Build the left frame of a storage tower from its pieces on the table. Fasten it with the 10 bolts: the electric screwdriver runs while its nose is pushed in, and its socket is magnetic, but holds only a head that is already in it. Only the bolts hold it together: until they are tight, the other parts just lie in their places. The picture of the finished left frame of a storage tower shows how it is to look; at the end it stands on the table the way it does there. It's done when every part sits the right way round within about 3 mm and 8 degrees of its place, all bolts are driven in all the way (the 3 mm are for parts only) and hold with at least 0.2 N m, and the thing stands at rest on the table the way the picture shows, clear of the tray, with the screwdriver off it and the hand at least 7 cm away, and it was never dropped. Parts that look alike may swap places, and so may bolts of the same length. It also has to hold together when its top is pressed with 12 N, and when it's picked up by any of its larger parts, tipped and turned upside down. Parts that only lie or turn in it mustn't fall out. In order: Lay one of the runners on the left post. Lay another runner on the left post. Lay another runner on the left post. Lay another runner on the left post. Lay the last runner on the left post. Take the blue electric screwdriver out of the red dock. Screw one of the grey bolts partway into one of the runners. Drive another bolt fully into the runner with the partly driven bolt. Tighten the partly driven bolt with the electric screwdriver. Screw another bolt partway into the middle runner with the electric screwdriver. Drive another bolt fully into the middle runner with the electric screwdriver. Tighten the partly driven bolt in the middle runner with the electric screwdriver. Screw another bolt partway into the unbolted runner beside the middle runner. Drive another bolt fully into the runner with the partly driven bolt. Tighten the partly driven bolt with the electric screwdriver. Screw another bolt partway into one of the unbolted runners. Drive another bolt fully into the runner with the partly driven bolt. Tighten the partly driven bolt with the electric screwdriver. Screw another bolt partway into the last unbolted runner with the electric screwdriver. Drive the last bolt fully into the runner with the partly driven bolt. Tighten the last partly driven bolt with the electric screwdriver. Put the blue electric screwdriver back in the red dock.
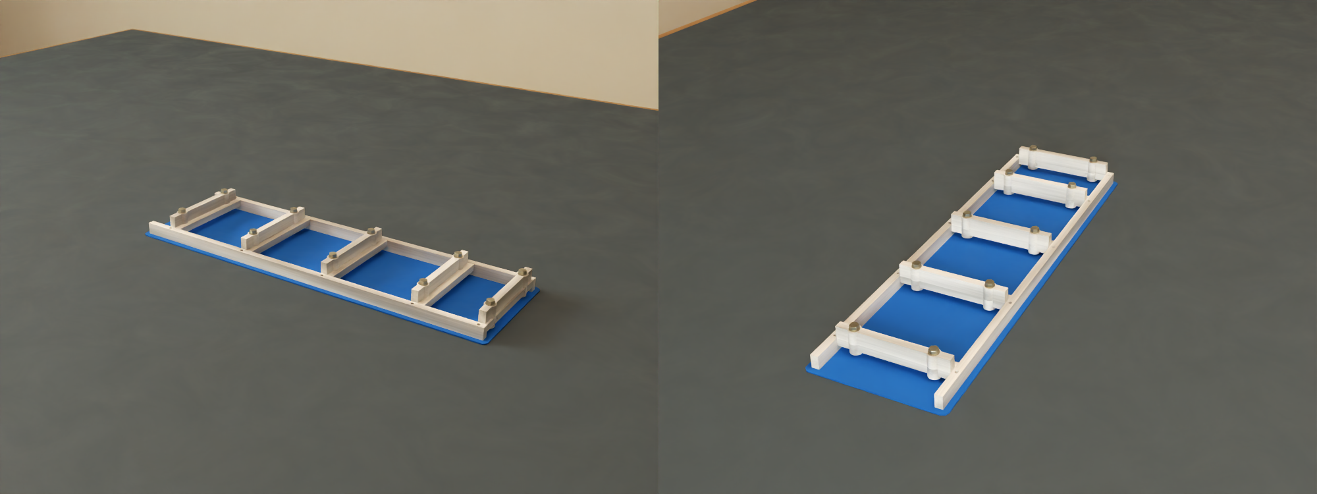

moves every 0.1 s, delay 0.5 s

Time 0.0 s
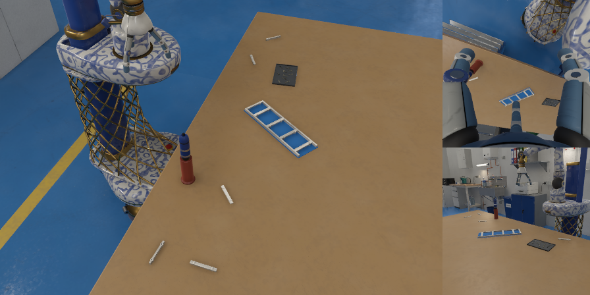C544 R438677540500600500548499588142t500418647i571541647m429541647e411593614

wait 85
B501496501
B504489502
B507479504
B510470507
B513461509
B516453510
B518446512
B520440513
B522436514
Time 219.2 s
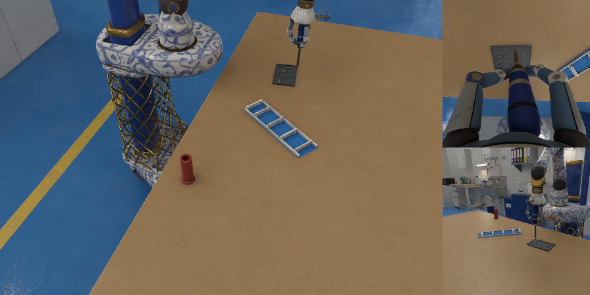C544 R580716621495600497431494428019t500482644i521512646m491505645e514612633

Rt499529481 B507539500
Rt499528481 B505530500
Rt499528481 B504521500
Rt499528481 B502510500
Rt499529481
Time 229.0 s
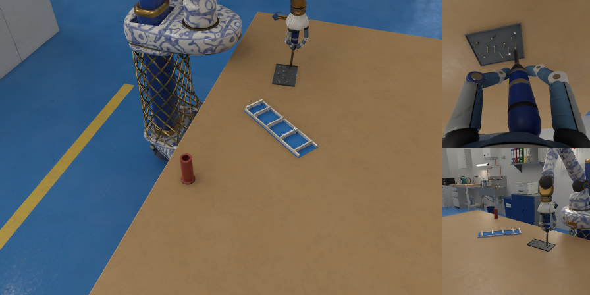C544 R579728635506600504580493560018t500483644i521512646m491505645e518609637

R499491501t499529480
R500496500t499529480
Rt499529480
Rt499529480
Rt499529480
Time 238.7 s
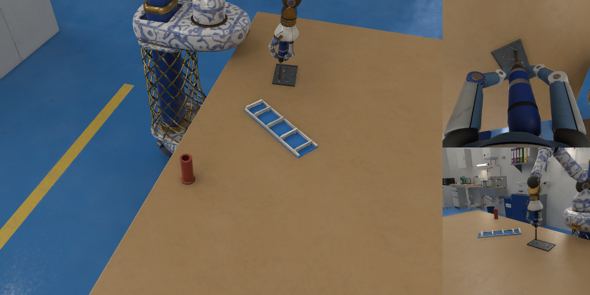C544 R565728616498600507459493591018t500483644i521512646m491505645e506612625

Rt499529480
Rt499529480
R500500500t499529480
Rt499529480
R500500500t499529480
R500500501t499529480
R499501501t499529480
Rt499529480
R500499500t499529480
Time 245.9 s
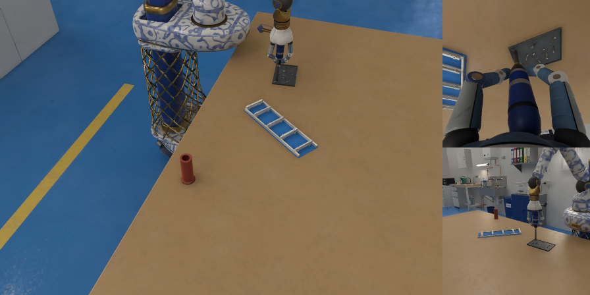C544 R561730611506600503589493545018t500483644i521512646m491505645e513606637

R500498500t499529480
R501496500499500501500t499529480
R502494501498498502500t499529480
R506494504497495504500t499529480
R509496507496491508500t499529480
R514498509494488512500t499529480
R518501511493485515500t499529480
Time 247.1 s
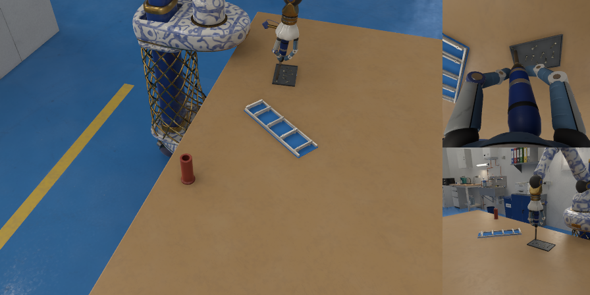C544 R565728614493600495581509558018t500483644i521512646m491505645e519606641

R516511512497485520500t499529480i469475475
R515513511498485520500t499529480
R515513511499485520500t499529480m527483476
R513514510500486521500t499529480
R512515509501487522500t499529480
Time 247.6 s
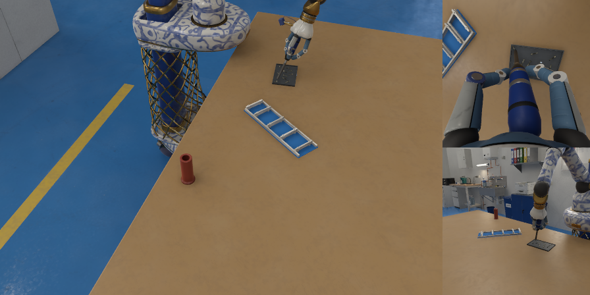C544 R574731620464591480552537577018t500483644i521512646m491504645e538615644

R511516509502488522500t499529480
R511515509502488522500t499529480
R509515508502490520500t499529480
R507515506502492518500t499529480
R504513503502495513500t499529480
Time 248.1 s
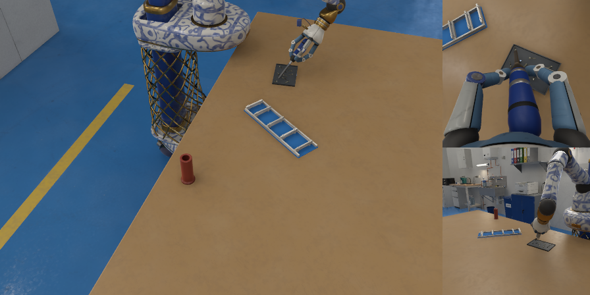C544 R581737624442575468518550585018t500483644i521512646m491504645e557634648

R501509502501497508500t499529480
R500506501500498504500t499529480
R500503501t499529480
R500502500t499529480
Rt499529480
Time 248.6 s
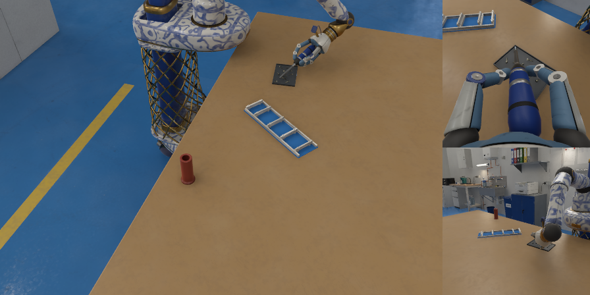C544 R586745628424550459481544588018t500483644i521512646m491504645e570660654

Rt499529481
Rt499529481
Rt499529481
Rt499529481
Rt499529481
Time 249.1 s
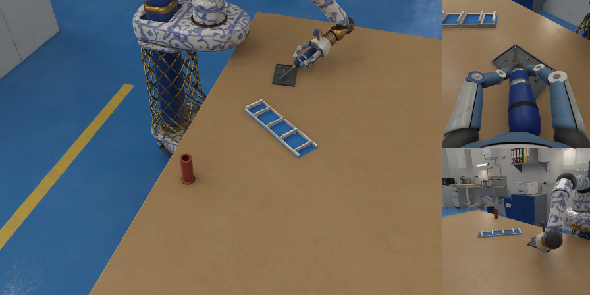C544 R586748628422546457477542588018t500483644i521512646m491504645e572667656

Rt499529481
Rt499529481
Rt499529481
Rt499529481m527483477
Rt499529481
Rt499529481
Rt499529481
R500500500t499529481
R500501500t499529481i468474475
R500501500t499529481
Rt499529481
Rt499529481m528484477
Rt499529481
Rt499529481
Rt499529480i468474474
Rt499529480
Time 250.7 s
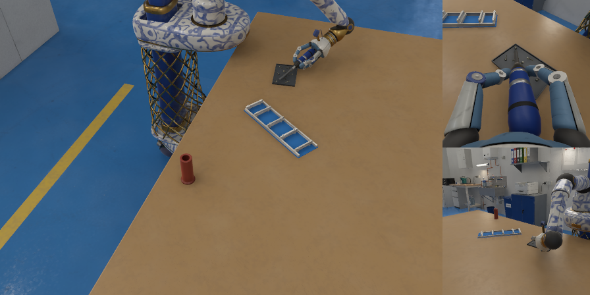C544 R586748628422546457477542588018t500483644i521512646m491504645e572667656

Rt499529481
Rt499529481
Rt499529481
Rt499529480
Rt499529480
R500500500t499529480
Rt499529481
R500500500t499529481
Rt499529481
Rt499529481
Rt499529481
Rt499529481
Rt499529481
Rt499529481
Rt499529481
Rt499529481
Rt499529481
Rt499529481
Rt499529481
Rt499529481
R500500500t499529481
Rt499529481
Rt499529481m527484477
Rt499529481
Rt499529481
R500500500t499529481
R500500500501500499500t499529481
Rt499529481
Rt499529481
Rt499529481
Rt499529481
Rt499529481
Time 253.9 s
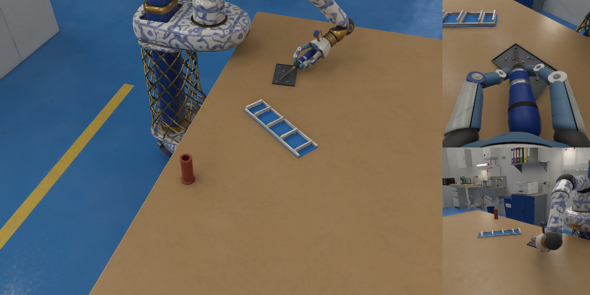C544 R586749628422546457477542588018t500483644i521512646m491505645e572668656

Rt499529481
Rt499529481
Rt499529481
Rt499529481
Rt499529481
Rt499529481i467475473 B498498500
Rt499529481 B496496500
Rt499529481 B495495500
Rt499529481 B496496500
Rt499529481
Rt499529481 B499498500
Rt499529481 B498497500
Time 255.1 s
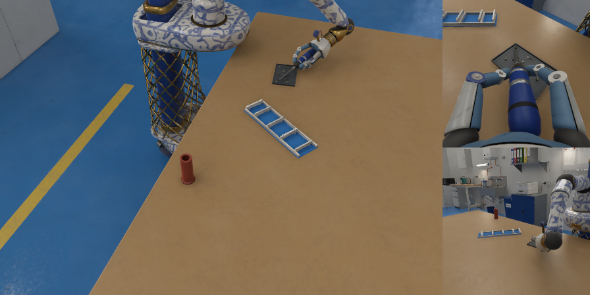C544 R586749628422546457477542588018t500483644i522512646m491505645e572668656

Rt499529481
R499500500t499529481
hold
hold
hold
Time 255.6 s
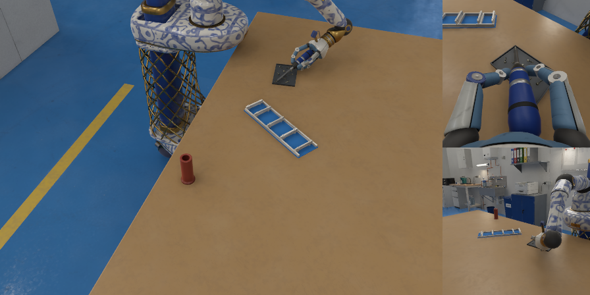C544 R584749627422546457477542588018t500483644i521512646m491505645e569668655

hold
hold
hold
hold
hold
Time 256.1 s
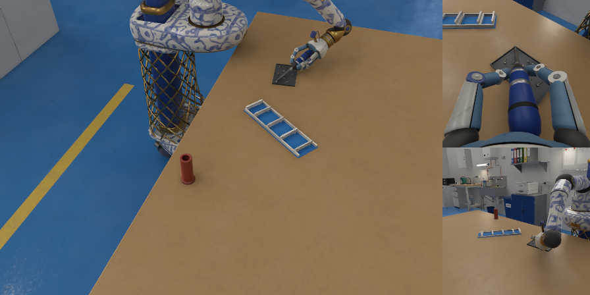C544 R583749627422546457477542588018t500483644i522512646m491504645e569668655

hold
R500499500500500500500
hold
R500500498500502499500
R501500497501503499500
R501500496501503500500
R500500496498504498500
R500499497492506494500
R500499498487508491500
R500499499485508491500
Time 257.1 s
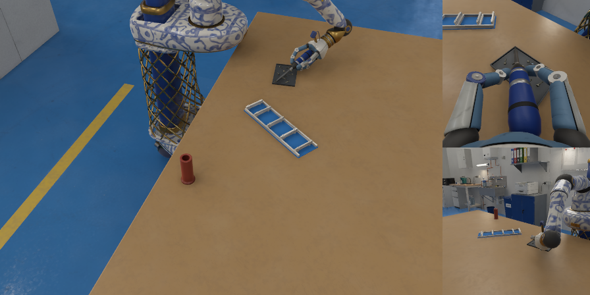C544 R583749627422546458479543588018t500483644i521512646m491504645e569668655

R500499498485508491500
R500499498485508490500
R499499499485508490500
R499498499485508491500
R500498499486508491500
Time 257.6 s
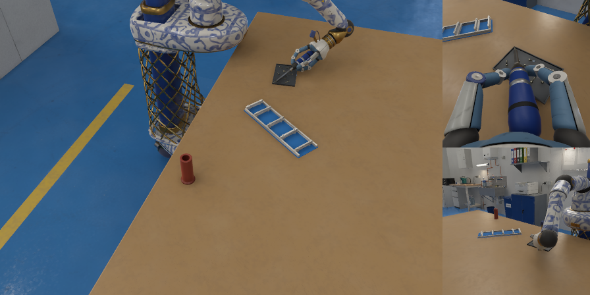C544 R584748625421547461491555583018t500483644i521512646m491504645e569669654

R500498499486508490500
R499499499485508490500
R499499499485508491500
R499498499486508491500
R499498499486508490500
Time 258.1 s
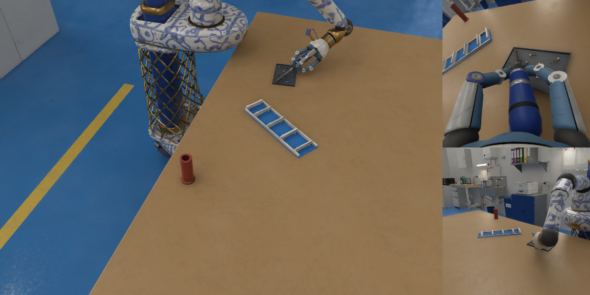C544 R583748625422547458512576564018t500483644i521512646m491504645e569667656

R499498499485508490500
R499498499485508491500
R499498499486508491500t500528481
R499498500486508491500
R499498500485508491500i466475473
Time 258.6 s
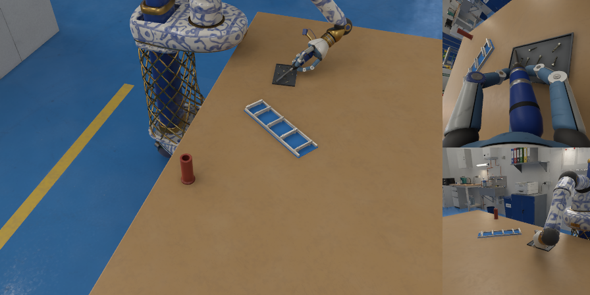C544 R583747624424548456532586539018t500483644i522512646m491505645e569665659

R499498500485508491500
R499498499486508490500
R499498500486508490500t500528482
R499498500485508491500
R499498500485508491500
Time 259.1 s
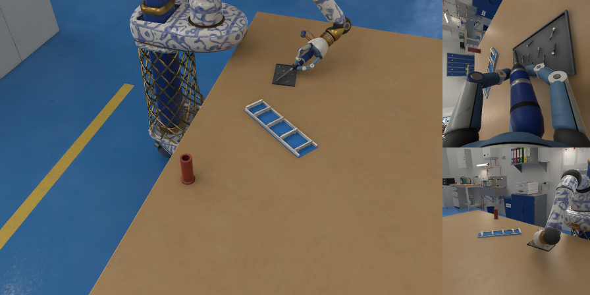C544 R583746624425547454549587509018t500483644i522512646m492505645e570663662

R499498500486508491500
R498498500486508491500
R498498500485508491500
R498498500485508491500m527484478
R499498500488507492500
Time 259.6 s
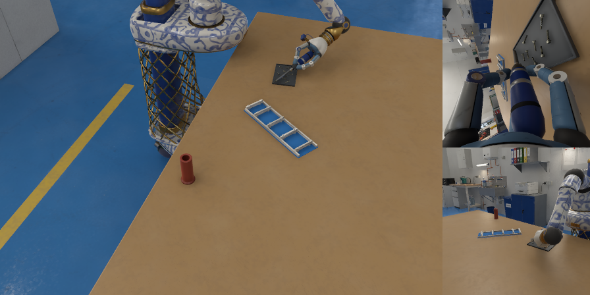C544 R582746624425546452561576477018t500484644i522513646m492505645e570663666

R499498500
Rt500527482i466475472
R499498500500500500500
hold
hold
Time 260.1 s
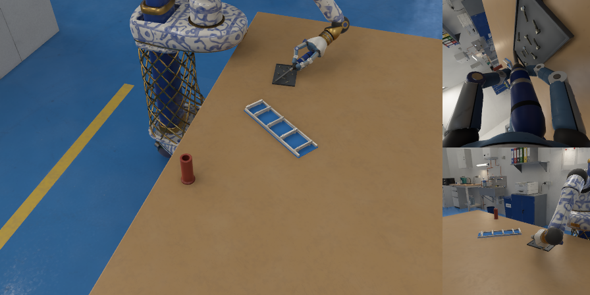C544 R582745625425544451566556450018t500484644i522513646m492505645e570663669

hold
hold
hold
hold
Ri465475472
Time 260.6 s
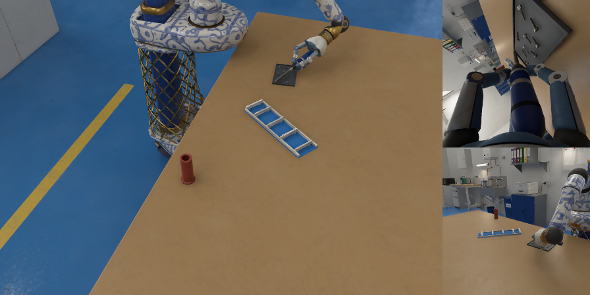C544 R582745625425544451566553447018t500484643i522513646m492505645e570662670

R500499500
R501499501
R502498502
R504497504
R506495506t500527483
R506493507500500499500
R505490507502500497500
R502485505504500493500
R497480502507500489500
R492476498510500484500
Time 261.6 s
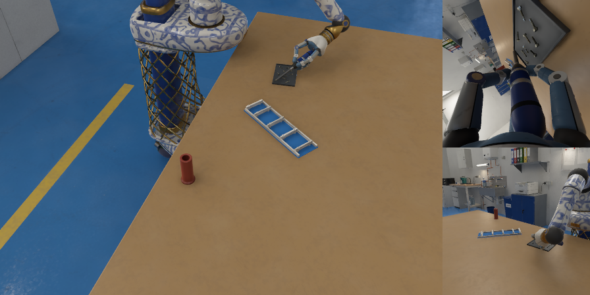C544 R583744625425544451566553447018t500484643i522513646m492505645e570662670

R487474494512500480500
R483474491514500478500i465475471
R480475489514500477500
R479477487514500477500
R478480486514501477500
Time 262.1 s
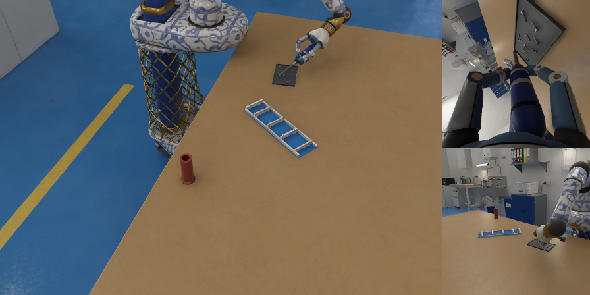C544 R585739628429551452570550449018t500484644i522513646m492505645e568652671

R477483485515501478500
R477485486515500478500
R479488487513500479500
R480492488512500481500
R484495490510500486500
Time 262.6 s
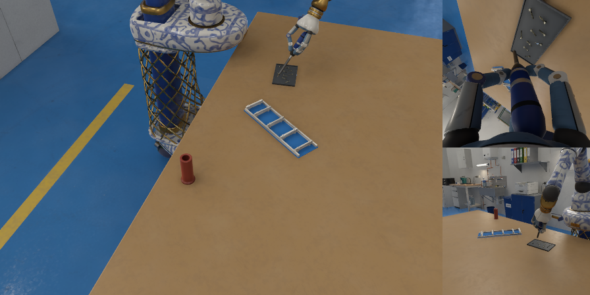C544 R577728624455582466586530458018t500484644i522513646m492505645e547618663

R490497493507500490500m526485478
R495498496
R498499499501500498500
hold
Rt501527483
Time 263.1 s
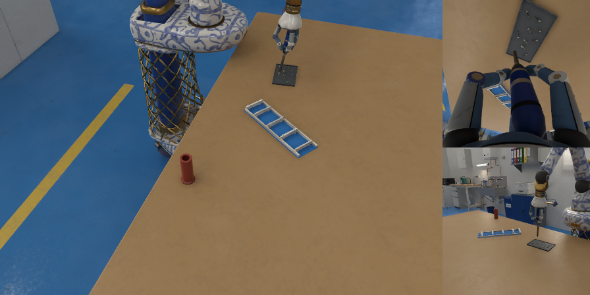C544 R567721618492599488592503462018t500484644i522513646m492505645e520602655

Rt501527483
Rt501527483
Rt501527483
Rt501527483
Rt501527483
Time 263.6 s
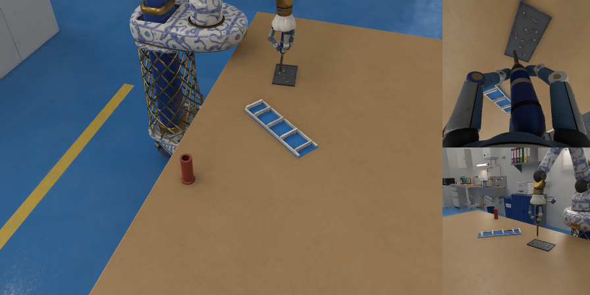C544 R563721616505600495592493462018t500484644i522513646m492505645e515600653

Rt501527483
Rt501526483
Rt501526483i464476470
Rt501527483
Rt501527483
Rt501526483
Rt501526483
Rt501526483
Rt501526483
Rt501526484m526486479
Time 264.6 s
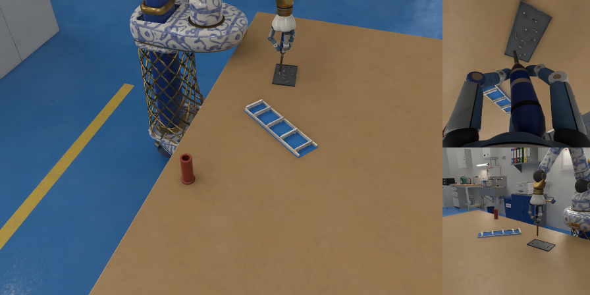C544 R563721616505600495592494462018t500484643i522513646m492505645e515600653

Rt501526483
Rt501526483
Rt501526483
Rt501526484
Rt501526484
Rt501526484
Rt501526484
Rt501526484
Rt501526484
Rt501526484
Rt501526484
R500499499t501526484i464475470
R500498496t501526484
